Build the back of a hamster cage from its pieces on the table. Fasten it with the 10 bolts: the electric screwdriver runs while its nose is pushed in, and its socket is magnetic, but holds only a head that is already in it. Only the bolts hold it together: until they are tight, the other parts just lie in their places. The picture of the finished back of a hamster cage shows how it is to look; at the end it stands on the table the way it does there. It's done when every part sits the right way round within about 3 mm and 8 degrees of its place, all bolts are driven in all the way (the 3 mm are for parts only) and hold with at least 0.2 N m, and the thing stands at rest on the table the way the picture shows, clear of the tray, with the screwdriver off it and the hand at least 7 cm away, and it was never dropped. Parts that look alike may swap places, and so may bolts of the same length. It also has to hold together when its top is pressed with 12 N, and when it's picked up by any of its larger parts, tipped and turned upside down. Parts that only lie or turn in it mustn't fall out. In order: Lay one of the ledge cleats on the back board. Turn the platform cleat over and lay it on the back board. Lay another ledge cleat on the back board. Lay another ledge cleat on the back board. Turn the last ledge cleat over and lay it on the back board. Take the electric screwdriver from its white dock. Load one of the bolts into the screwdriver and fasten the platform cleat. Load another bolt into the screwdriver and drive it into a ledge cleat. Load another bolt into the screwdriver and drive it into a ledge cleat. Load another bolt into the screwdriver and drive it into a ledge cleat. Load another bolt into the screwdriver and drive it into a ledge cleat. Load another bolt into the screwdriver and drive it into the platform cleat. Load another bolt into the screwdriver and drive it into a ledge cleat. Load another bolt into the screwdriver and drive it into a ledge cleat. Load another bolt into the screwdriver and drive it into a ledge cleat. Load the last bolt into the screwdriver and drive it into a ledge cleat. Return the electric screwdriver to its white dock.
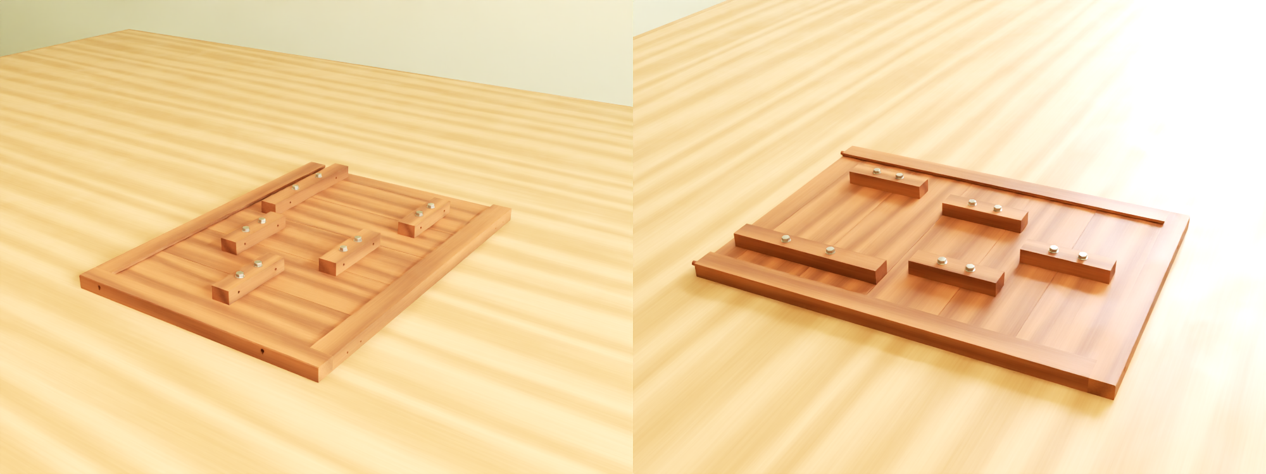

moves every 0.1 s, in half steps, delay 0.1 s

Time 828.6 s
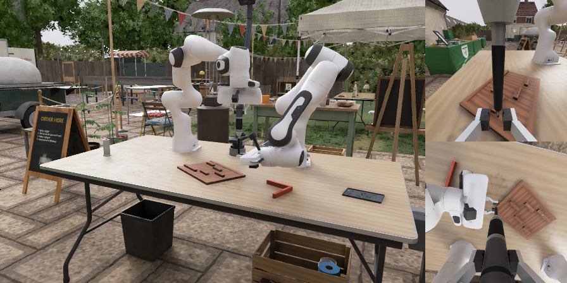C512 R531546616501600500404501529030e468478717 L531595616411508545545500589017e631489623

R494498501498498501500 L503500498
R475500512498496501500 L523500489499500498500
R452506525500492500500 L550500475495500496495
R436530533502472499500 L573500462487500486500
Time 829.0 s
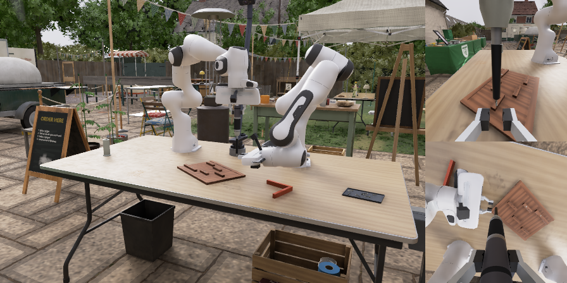C512 R526547619501600499403501525030e466475721 L536595614411510545545501589017e633488625

R432560535503454501500 L586504457482502478500
R439578531501452502500 L596508454479502473500
R454572524500460500500 L599512456478502471500
R469556518500478500500 L600512458477502469500
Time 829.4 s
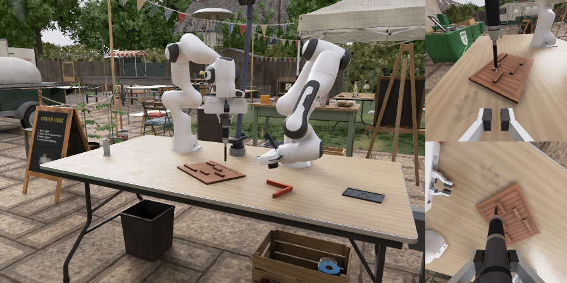C512 R515560624501600500400501496030e462472725 L553596605415529543546504589012e631480633

R481538511 L599512459476504467500e488468544
R491516505501500502500 L598512457476504467500
L599512456477504469500
L601510455477506469500
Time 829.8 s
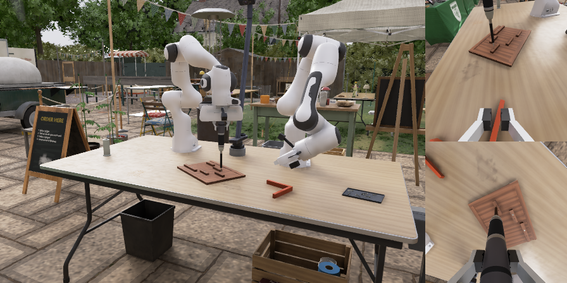C512 R511567626501600501401501490030e461471725 L574599597425554538549508587012e629473642

R502498499 L602512452478506466500
L602512452478506466500
L604514451478504466500
L605516453476506467500
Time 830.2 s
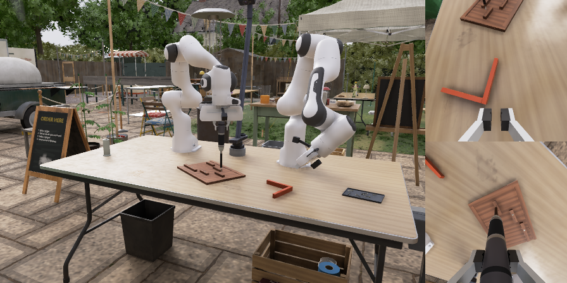C512 R511567626500600501401501490030e461472725 L596601587441575530554509583012e627470647

L603516454478506466500
L602518457478506466500
L602520457478506466500e518506494
L602522457480506465500
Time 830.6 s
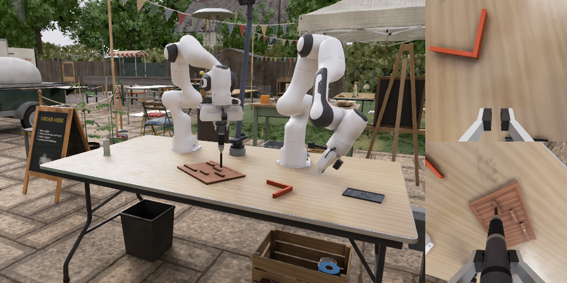C512 R511567626500600501401501490030e461471725 L618605578461590520560509580012e629470647

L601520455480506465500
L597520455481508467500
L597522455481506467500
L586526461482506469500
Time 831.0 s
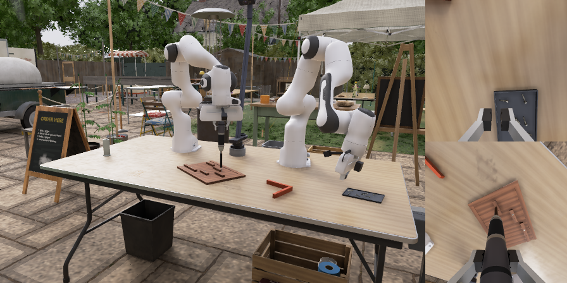C512 R511567626500600501401501490030e461471725 L639609569484598509565504576012e633473644

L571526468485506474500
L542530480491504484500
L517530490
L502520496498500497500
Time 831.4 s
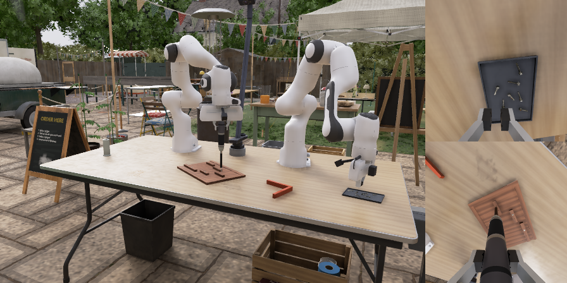C512 R511567626500600501401501490030e461471725 L652615564498600501568500574012e636478637

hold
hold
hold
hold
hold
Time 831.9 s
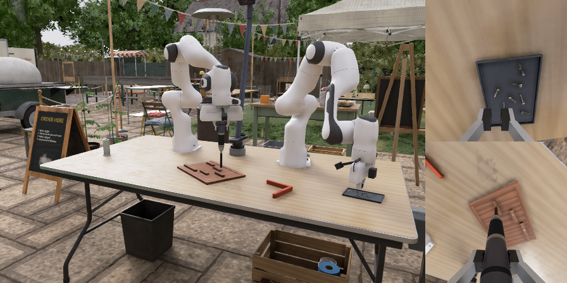C512 R511567626500600501401501490030e461472725 L652616563500600500568500574012e635479636

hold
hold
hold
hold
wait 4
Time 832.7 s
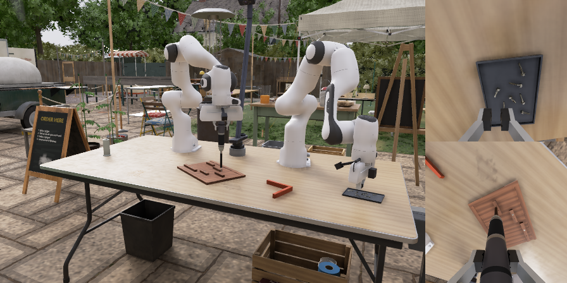C512 R511567626500600501401501490030e461472725 L652616563500600500568500574012e635479636

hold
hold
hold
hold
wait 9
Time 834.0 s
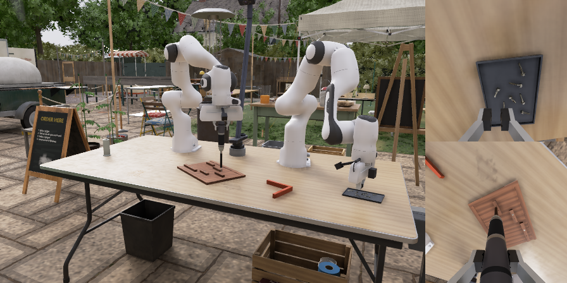C512 R511567626500600501401501490030e461472725 L652616563500600500568500574012e635479636

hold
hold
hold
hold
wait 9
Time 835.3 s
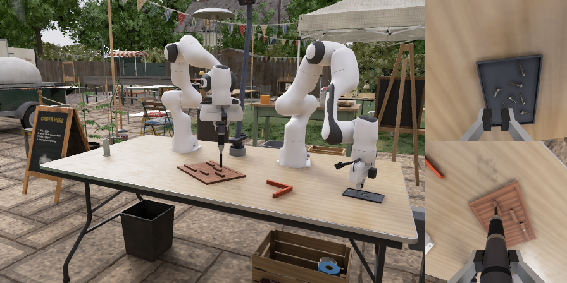C512 R511567626500600501401501490030e461472725 L652616563500600500568500574012e635479636

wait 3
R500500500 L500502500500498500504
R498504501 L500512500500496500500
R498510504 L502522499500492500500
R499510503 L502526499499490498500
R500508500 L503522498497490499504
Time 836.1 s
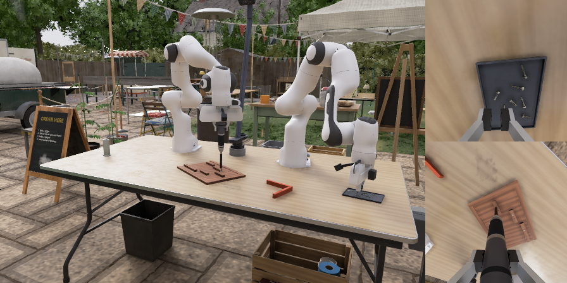C512 R511568627500600501401501490030e461472725 L652619563499600501565500576012e636480635

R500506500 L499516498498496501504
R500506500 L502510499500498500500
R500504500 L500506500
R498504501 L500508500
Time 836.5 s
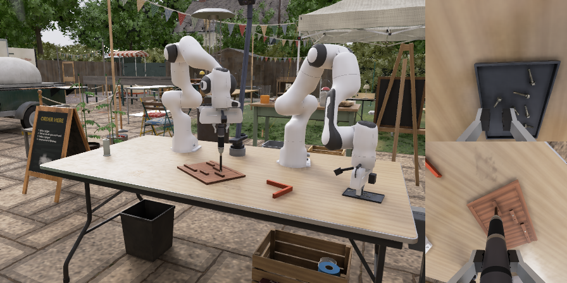C512 R511570627500600501401501490030e461472724 L652622563500600500562500579016e636482632

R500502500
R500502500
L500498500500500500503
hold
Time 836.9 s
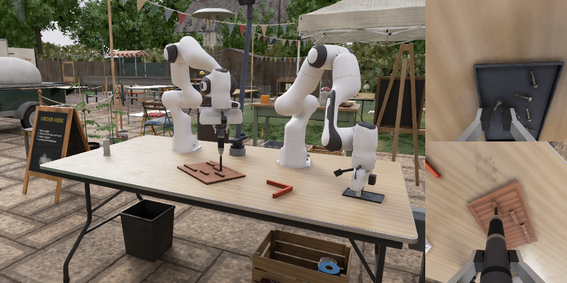C512 R511571627501600501401501490030e461472724 L652623563500600500562500579016e636483632

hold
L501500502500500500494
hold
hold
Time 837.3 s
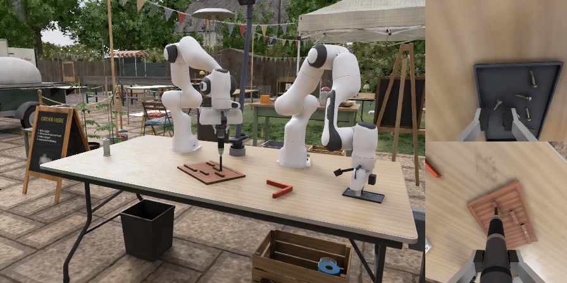C512 R511571627500600501401501490030e461472724 L652623563500600500562500579016e636483632

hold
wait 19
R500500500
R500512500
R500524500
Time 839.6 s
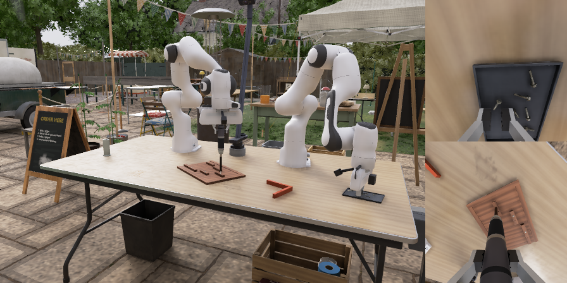C512 R511571627500600501401501490030e461472724 L652623563500600500562500579013e636483632

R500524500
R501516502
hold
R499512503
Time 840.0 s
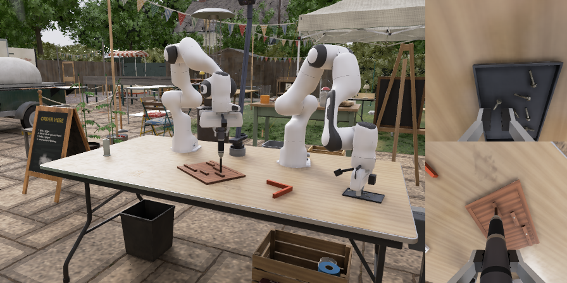C512 R511574627500600501401500490030e461473722 L652623563500600500562500579013e636483632

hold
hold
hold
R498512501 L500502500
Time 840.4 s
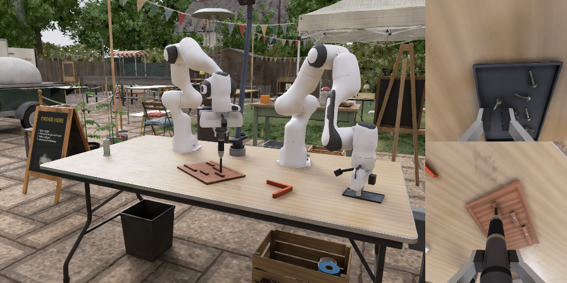C512 R511574627500600501401500490030e461473722 L652623563500600500562500579013e636483632

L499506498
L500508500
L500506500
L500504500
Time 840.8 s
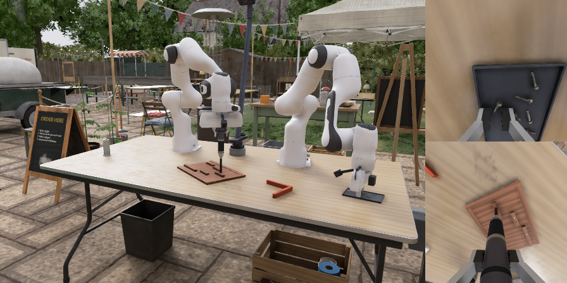C512 R511574626500600501401500490030e461473722 L652624563500600500562500579013e637483631

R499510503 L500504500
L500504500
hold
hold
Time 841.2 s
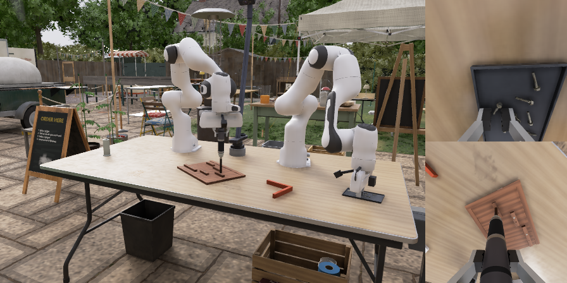C512 R511575627500600501401500490030e461473722 L652625563500600500562500579013e637484631

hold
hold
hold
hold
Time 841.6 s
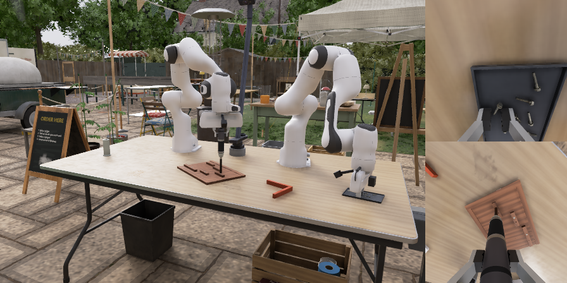C512 R511575627500600501401500490030e461473722 L652625563500600500562500579013e637484631

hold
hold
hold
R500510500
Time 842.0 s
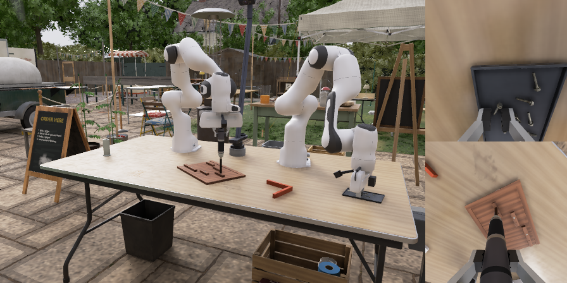C512 R511575627500600501401500490030e461473722 L652625563500600500562500579013e637484631

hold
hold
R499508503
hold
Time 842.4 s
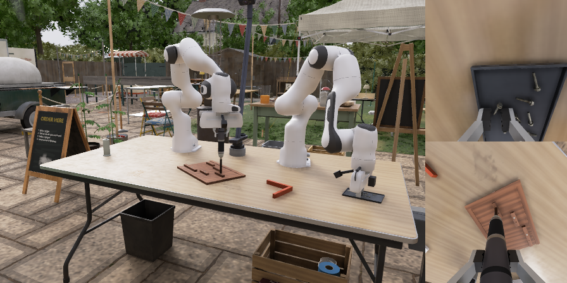C512 R511575627500600501401500490030e461473722 L652625563500600500562500579013e637484631

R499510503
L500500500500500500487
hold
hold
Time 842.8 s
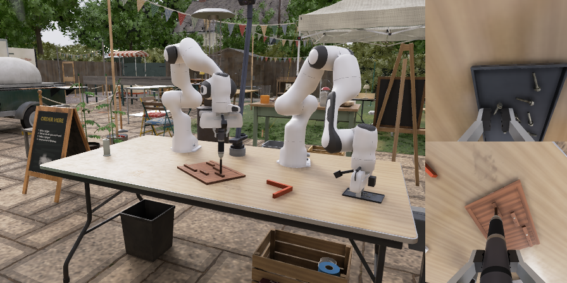C512 R511575627500600501401500490030e461473722 L652625563500600500562500579007e637484631

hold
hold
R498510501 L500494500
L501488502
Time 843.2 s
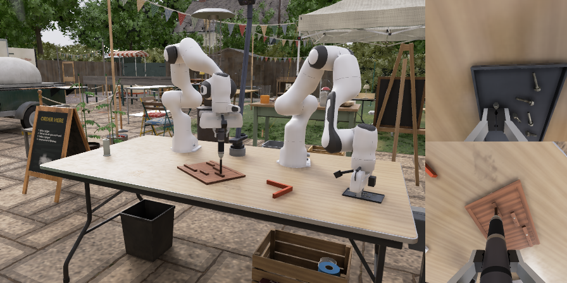C512 R511575627500600501401500490030e461473722 L652625563500600500562500579002e637484631

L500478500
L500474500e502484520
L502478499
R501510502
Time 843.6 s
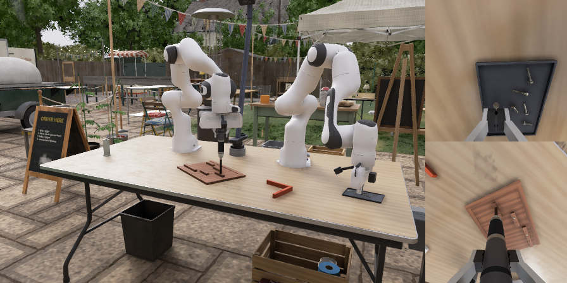C512 R511575627500600501401501490030e461473722 L652620563500600500562500579002e636481634

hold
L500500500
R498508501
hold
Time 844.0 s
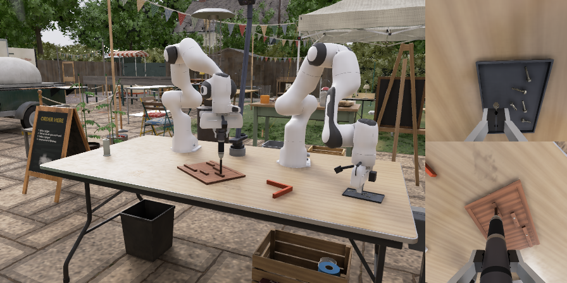C512 R511576627500600501401500489030e461474722 L652620563500600500562500579002e637481634

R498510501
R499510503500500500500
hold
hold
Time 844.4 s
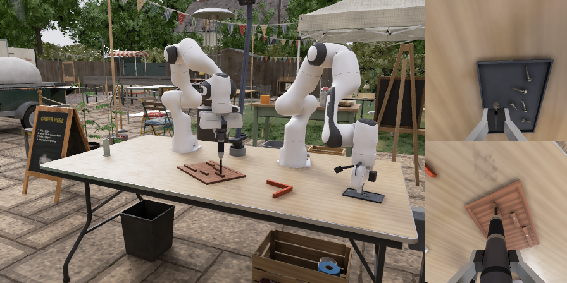C512 R511576627500600501401500490030e461474722 L652620563500600500562500579002e636481634

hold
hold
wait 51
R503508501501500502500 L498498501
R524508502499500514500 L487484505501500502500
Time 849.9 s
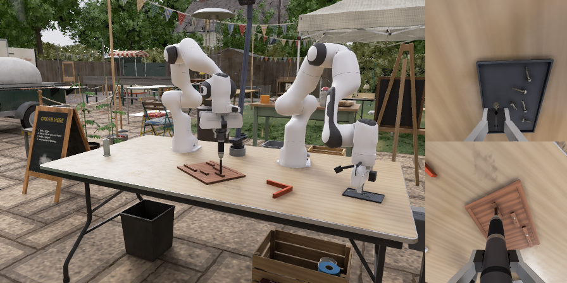C512 R511576627500600500401500490030e461473722 L652620563500600500562500579002e636481634

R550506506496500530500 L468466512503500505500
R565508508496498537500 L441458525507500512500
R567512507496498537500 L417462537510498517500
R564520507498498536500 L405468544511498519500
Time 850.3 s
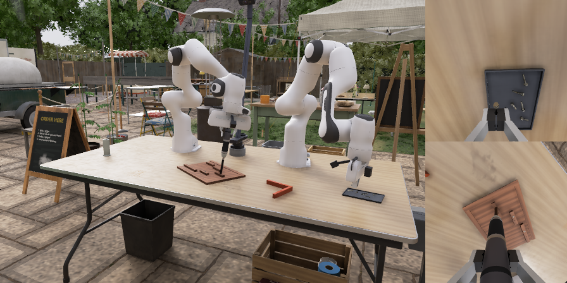C512 R520575627481598499402481490030e467477719 L646614566496600502562501579002e634476639

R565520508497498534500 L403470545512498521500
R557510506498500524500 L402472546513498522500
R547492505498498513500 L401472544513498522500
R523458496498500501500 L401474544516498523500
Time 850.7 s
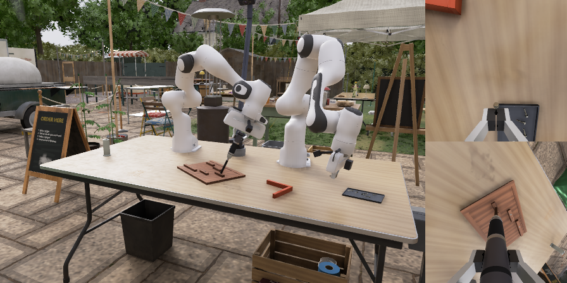C512 R533579629456590496411456490030e480486712 L625608575481598508559504580002e627470647

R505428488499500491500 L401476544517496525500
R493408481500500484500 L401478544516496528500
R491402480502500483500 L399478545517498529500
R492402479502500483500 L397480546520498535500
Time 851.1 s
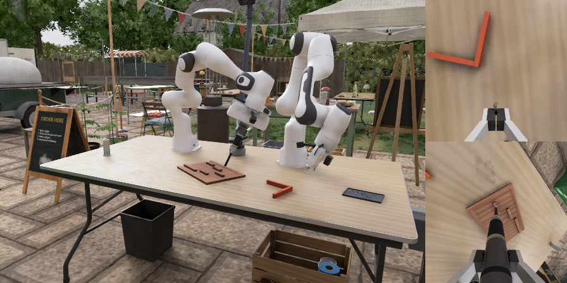C512 R535564627462593496408462490030e478482716 L602602585462591518556506583002e619466653

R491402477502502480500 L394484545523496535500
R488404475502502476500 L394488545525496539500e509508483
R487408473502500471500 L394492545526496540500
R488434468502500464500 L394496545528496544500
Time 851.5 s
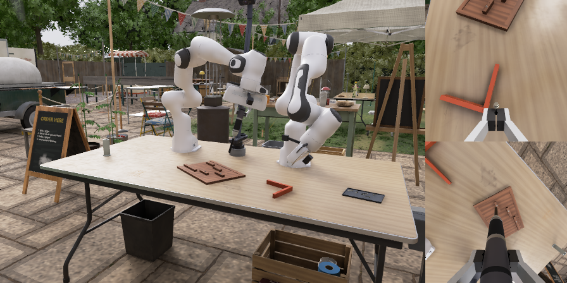C512 R533544622478597498403478490030e472478719 L580599595441575530552507585002e620467651

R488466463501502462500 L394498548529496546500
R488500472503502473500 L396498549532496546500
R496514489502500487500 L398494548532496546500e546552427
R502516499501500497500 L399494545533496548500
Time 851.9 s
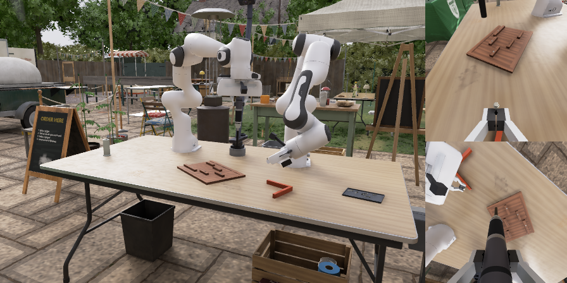C512 R530538616500600500401500490030e468477718 L558598604421545541548505588002e626475638

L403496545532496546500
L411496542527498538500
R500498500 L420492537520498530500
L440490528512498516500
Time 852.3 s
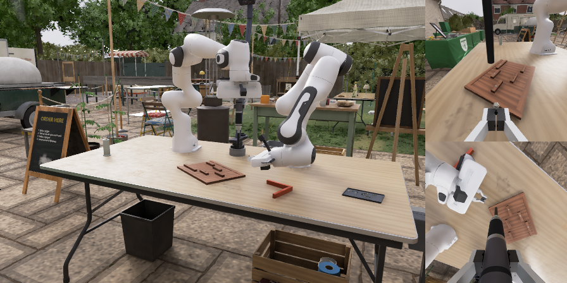C512 R531540616500600500401500490030e468477718 L538597613412511546546501589002e632489624

L460494519
L480496509501500502500
hold
hold
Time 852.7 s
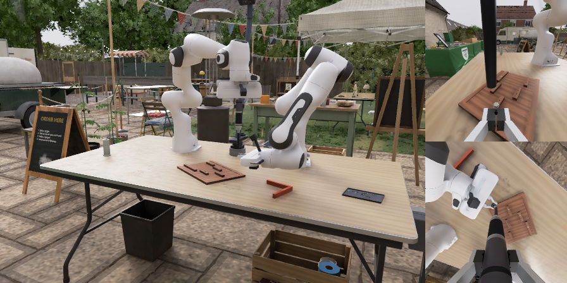C512 R531540616500600500401500490030e468477718 L531596617411505546546500589002e631491622

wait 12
R500502500
R502516503
R504528507
R505526504
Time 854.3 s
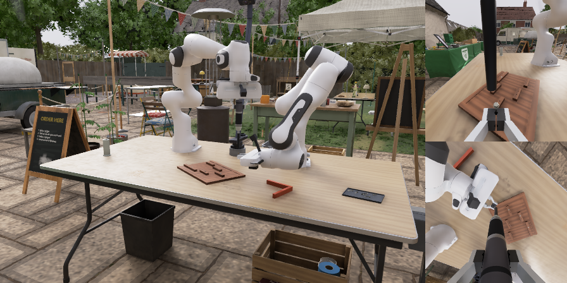C512 R531542616500600500401500490030e468477718 L531596617411505546546500589002e631491622

R503516501
R500510500
R501508502
hold
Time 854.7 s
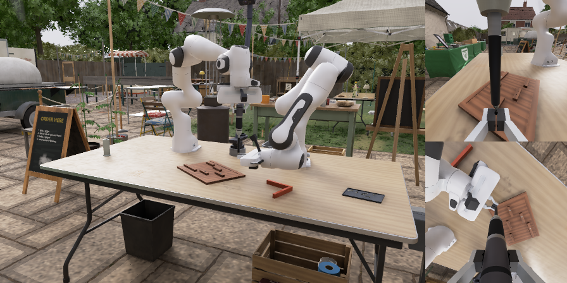C512 R531546617500600500401500490030e468478718 L531596617411505546546500589002e631491622

hold
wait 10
R500502500
R503502501
R507502500
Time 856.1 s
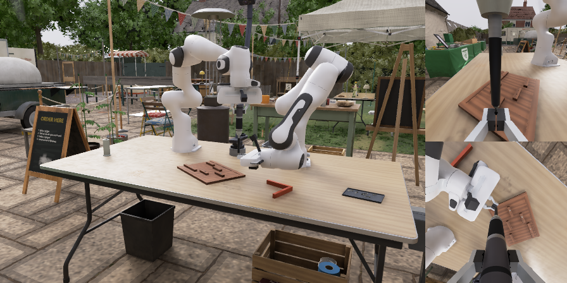C512 R531546617500600500401500490030e468477718 L531596617411505546546500589002e631491622

R507502500499524498500
R503500501499568498500
R497500499501600497500
R497500499501610497500
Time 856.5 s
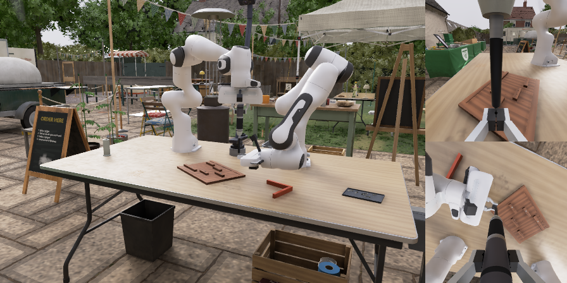C512 R532546617500600499403500523030e469478718 L531596617411505546546500589001e631491622

R500500500499608498500
R500500500500608500500
R502498499500560500500
R499498498500474500500
